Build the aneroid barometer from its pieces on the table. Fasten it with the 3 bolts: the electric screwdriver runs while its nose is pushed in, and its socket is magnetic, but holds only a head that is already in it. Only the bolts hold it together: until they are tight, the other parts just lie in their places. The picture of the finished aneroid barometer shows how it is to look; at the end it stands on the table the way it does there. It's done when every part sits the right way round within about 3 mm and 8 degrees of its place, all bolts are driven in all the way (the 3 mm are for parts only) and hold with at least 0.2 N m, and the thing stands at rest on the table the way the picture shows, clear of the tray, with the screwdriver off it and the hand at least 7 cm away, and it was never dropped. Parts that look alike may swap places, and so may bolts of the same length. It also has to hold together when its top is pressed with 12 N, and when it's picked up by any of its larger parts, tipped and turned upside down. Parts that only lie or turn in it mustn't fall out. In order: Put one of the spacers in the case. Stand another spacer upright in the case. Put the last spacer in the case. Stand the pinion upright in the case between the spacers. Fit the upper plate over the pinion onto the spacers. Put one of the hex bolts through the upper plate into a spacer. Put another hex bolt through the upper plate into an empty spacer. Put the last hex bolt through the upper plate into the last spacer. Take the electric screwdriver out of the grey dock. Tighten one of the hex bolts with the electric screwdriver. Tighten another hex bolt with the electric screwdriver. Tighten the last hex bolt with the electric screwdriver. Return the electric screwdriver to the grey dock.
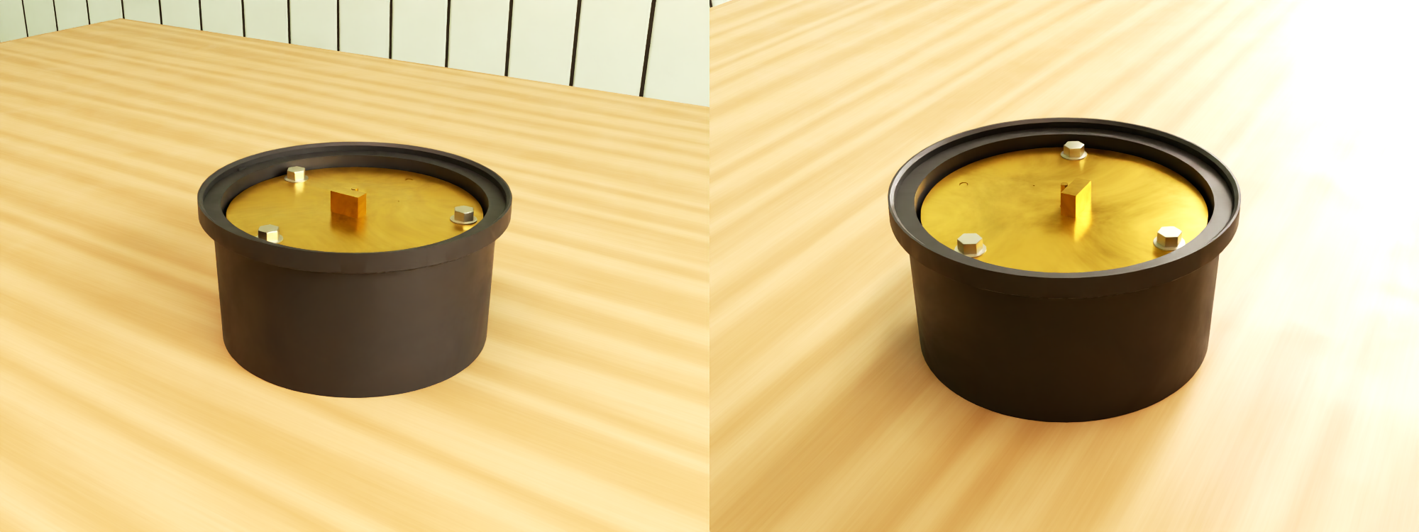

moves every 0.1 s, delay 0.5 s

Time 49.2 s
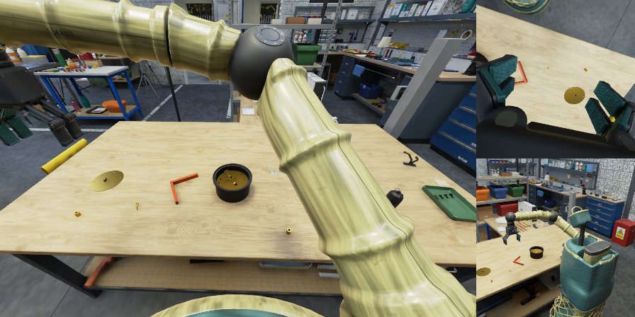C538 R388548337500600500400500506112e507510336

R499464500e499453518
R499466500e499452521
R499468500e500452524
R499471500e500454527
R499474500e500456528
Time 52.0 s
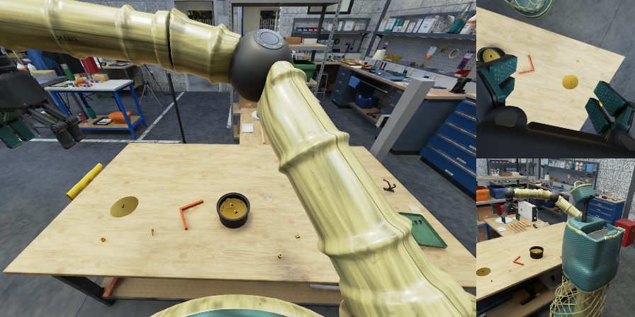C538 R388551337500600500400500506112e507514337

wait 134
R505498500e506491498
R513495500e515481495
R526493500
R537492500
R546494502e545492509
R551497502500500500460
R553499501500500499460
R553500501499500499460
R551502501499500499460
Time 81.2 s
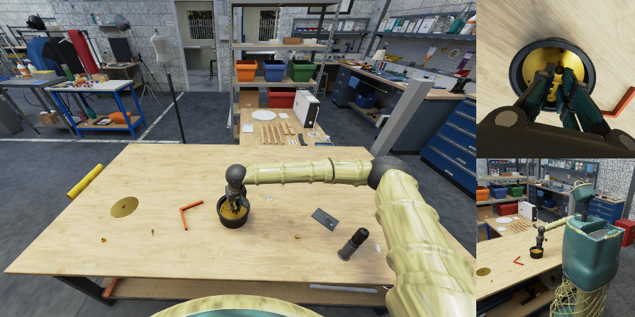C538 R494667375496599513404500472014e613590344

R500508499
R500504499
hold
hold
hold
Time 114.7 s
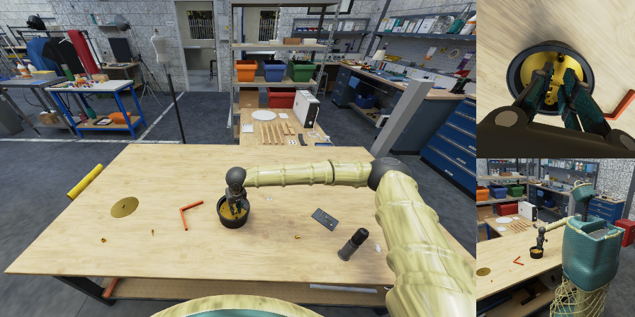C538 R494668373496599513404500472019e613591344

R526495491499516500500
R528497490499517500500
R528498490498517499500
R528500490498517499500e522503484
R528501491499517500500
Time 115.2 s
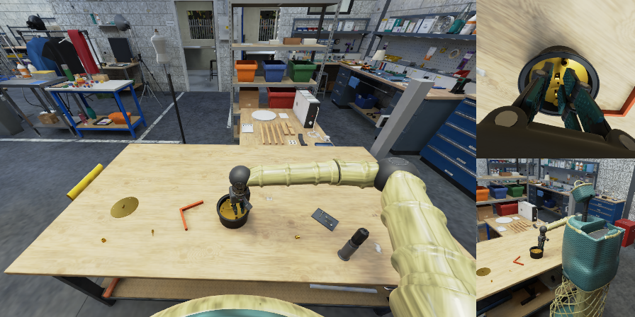C538 R500665371498599513401499488026e620589340

R529502491499517500500
R529501490498517500500
R528501490498517500500e522503480
R528502490499518500500
R529504490499518500500
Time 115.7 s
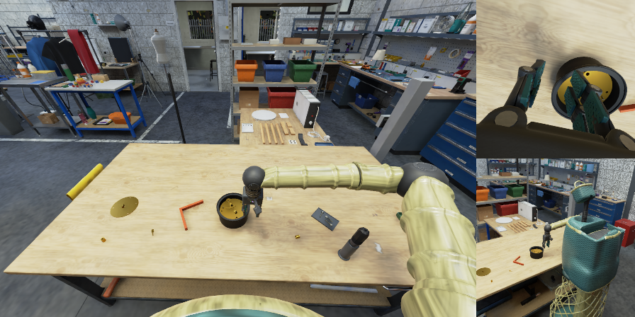C538 R516664365502599511402500520044e632590331

R529504490499518500500
R528504490499518501500e522503476
R528505490499517501500
R529507490498517501500
R528509491498517500500
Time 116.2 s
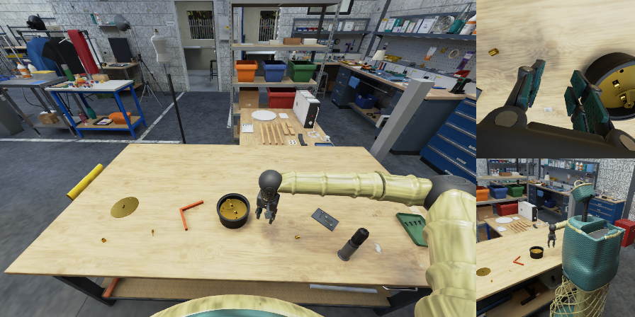C538 R530665360504600508412499548044e642591322

R525512491499517500500e517506476
R523514492500517501500
R521516493499516501500
R517518494499514501500
R512518495500513500500
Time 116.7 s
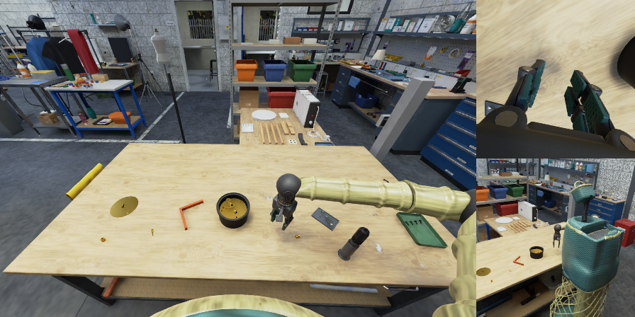C538 R547667354504600504435499576044e655590305

R509518496500512500500
R506517498500511501500
R503515499500509501500
R501511499500506500500e500508498
R500507499500504500500
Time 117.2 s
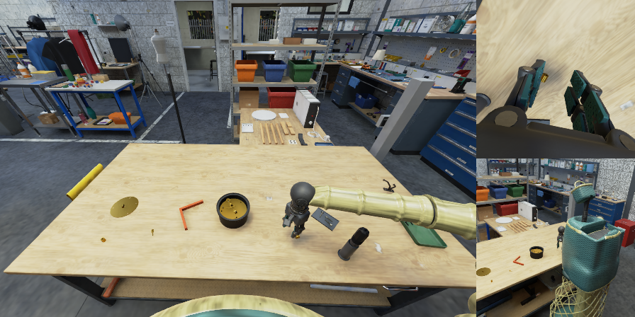C538 R558676350503600502461500592044e661594295

hold
hold
hold
hold
hold
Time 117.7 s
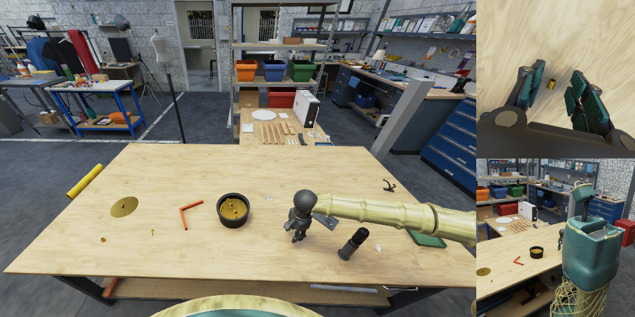C538 R561684349503600501476500597044e662596293

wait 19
R500500500500500500480
R500503500
R499507500
R499510500
R499512500
R499512499
R499509499
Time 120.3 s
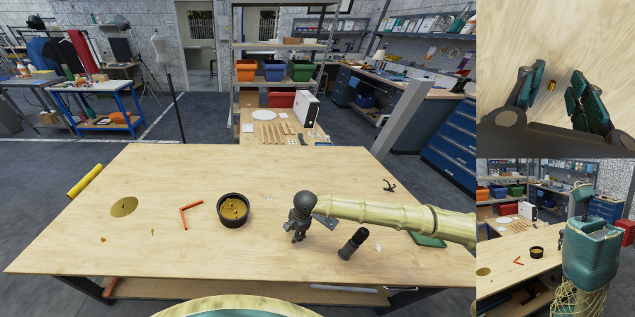C538 R561684349502600501477500597035e662597293

R500506500
R500504500
R500502500
hold
R500500500500500500484
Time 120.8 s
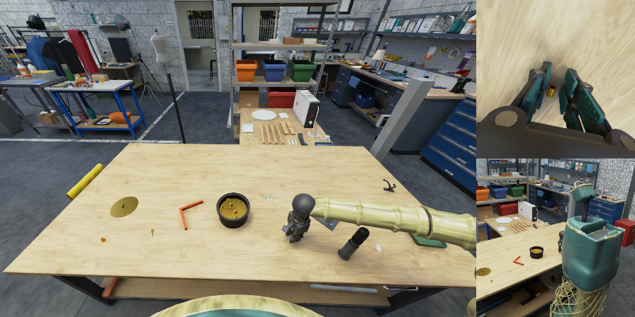C538 R560690349502600501477500597024e661599294

hold
hold
hold
R499499500
hold
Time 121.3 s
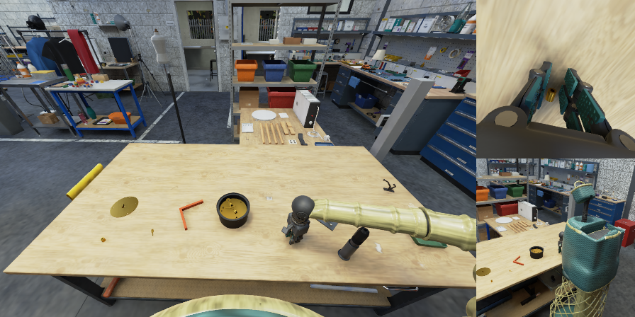C538 R561692349502600501477500597024e661600294

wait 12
R500498500
R500496500
R499492500499502502500
R499488500499504505500
R499486501499505507500
R499486500498507509500e510497483
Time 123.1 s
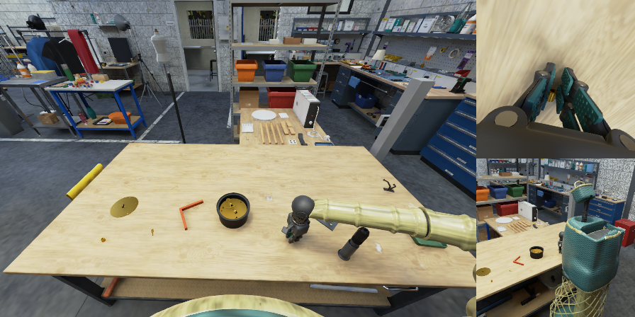C538 R561692349502600501477500597014e661600294

R498486500498508511500
R497486500498509512500
R495487500499510513500
R492488501499510514500
R490489501500510514500
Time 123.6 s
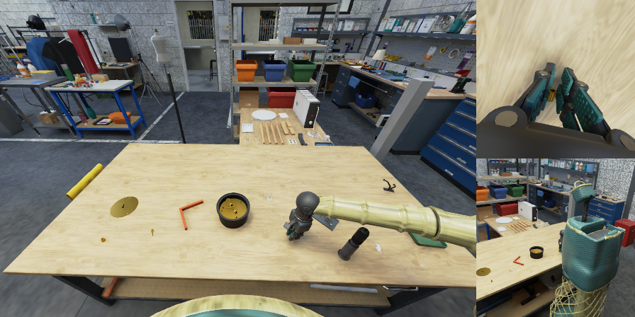C538 R560686349494600500484499599014e663597291

R488490501500510514500
R487492500501511515500
R486493501502511515500
R485495501502511515500
R484497501503511515500
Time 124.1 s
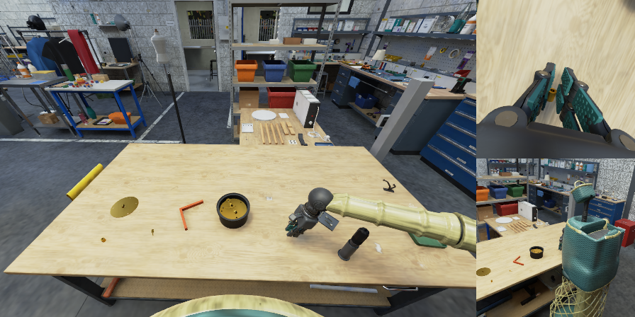C538 R557679350469595502504499600014e668596279

R484498501504511514500e504507484
R484499500504510514500
R483500499504510514500
R483501500505511514500
R483502500506511514500
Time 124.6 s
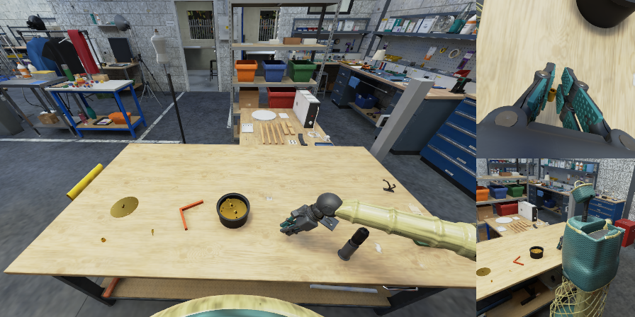C538 R549676350446583514524500597014e671596271

R482503500507511514500
R484504500506510512500
R487504499505508510500
R488503499505507508500e498524490
R489503499505506507500
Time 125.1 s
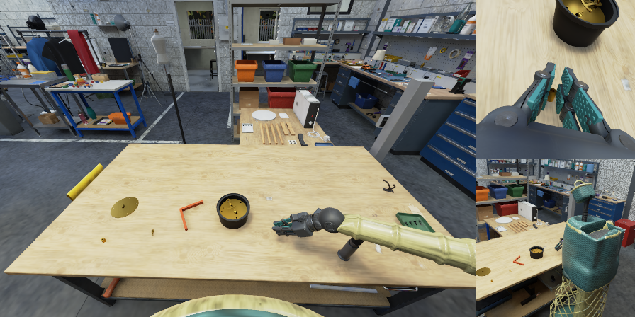C538 R541676351432566533543500590014e672601265

R490504500505506506500e496529487
R491504500504505506500
R492504499504505506500
R492504499504505506500e492533479
R493505500505506506500
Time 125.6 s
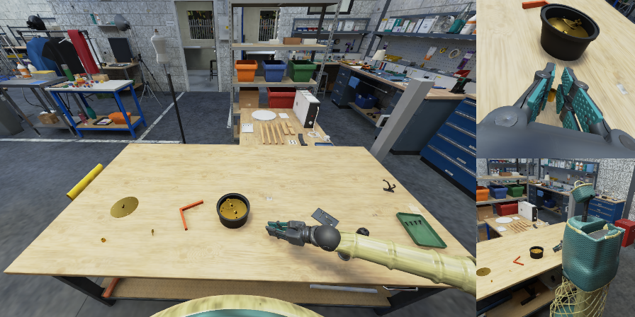C538 R534677352428549549556500583013e671611260

R493506500505506505500e488537476
R493506500505506505500
R494507500505506506500e484540471
R495510500505507506500
R495511500505506506500e478542465
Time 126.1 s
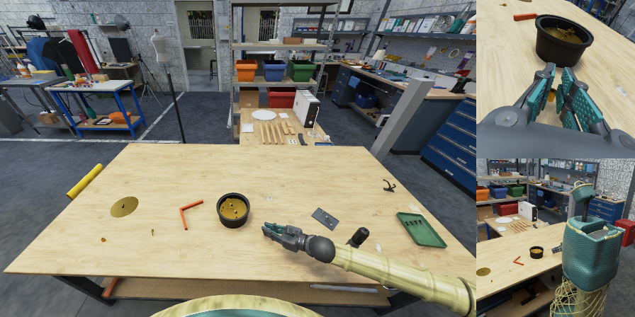C538 R530680352428537559563500577013e667628251

R496510499504505504500
R497508499503503503500
R499506500
R499503500
R499501500
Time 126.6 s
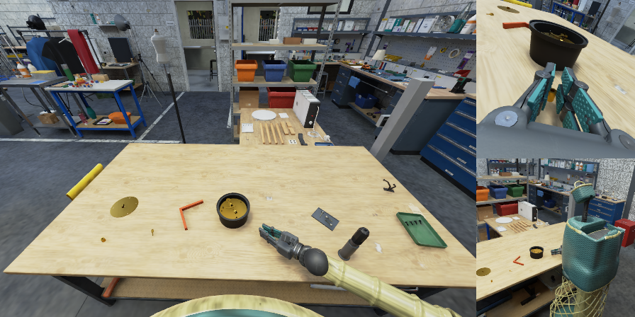C538 R527684352432524569571500570014e657648237

hold
hold
hold
hold
hold
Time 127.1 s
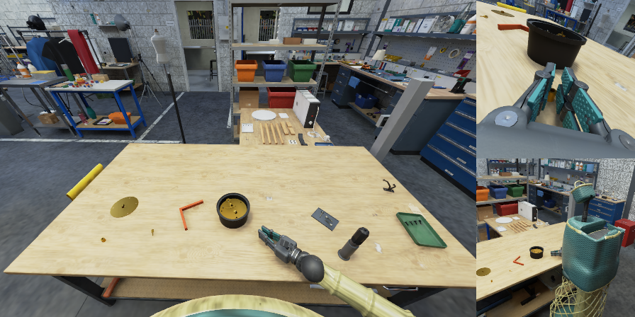C538 R526687351433521572573500568014e653655231

hold
R499501500
hold
R500501500
R500501500
R500502500
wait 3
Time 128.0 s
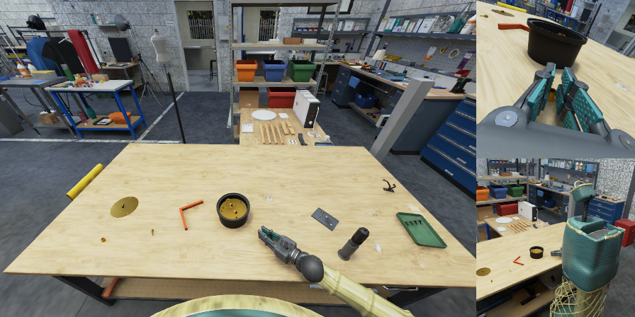C538 R526687351433521572573500568014e653655231

hold
hold
R500502500500501499516
R500501500
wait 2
R499498500
R499493500
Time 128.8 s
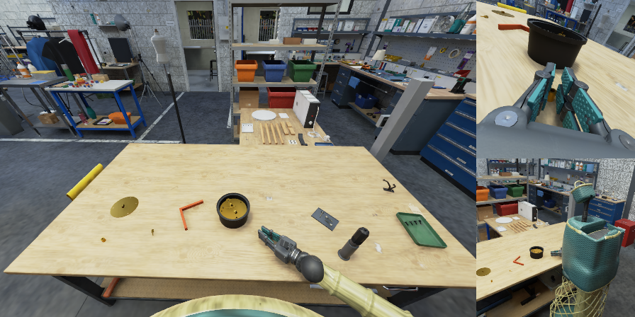C538 R526687351434520572573500568014e652656230

R500489500
R500487500
R500489500
hold
hold
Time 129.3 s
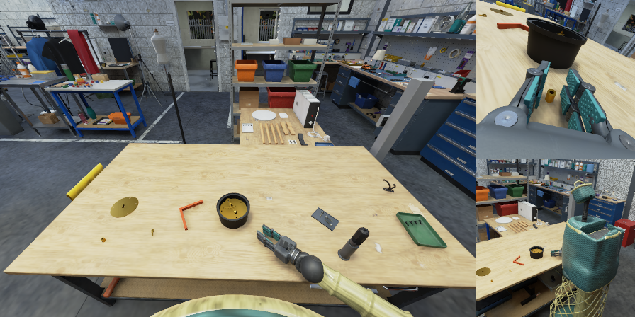C538 R526686352434521572574499568030e653655231

hold
hold
hold
hold
hold
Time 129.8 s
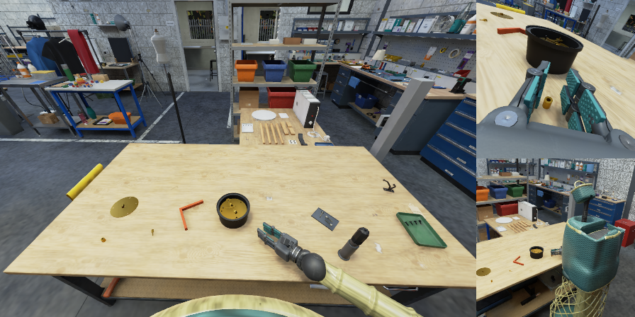C538 R526682352434521572574499568030e654653232

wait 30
R499499500499500500500
R499498500498499499500
R499497500497498497500
R500496501495498494500
R500496501494497493505
R500495501493497493500e515467533
R500495500492497492500e512469531
R501495500492496491497e510470530
R502495501491496490500e508471530
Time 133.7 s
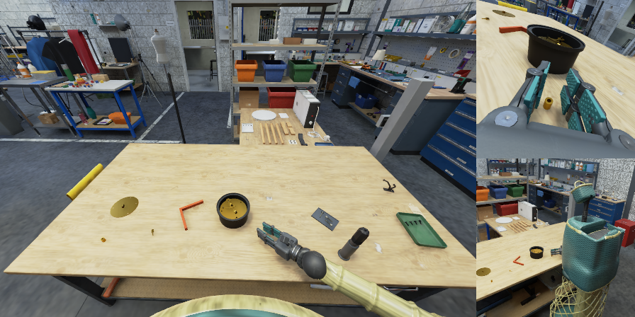C538 R526681352434527570572500569030e659646239

R502494500490495488500e505473529
R502494499489495487500
R503495499489495487500
R503496499489494486500
R503497499489494486500
